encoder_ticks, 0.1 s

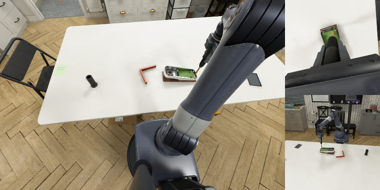R joints 34 32 75 0 74 62, 459 -265 199, 0 1 -100, -99 10 0, 30. Torso joints 430. Base. Camera 5 146 676, 46 -4 -88, -10 -100 0
2430,2414,2900,2049,2888,2756,30,430,0,0,2048

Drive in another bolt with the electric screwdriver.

2440,2394,2922,2050,2887,2746,0,430,0,0,2048
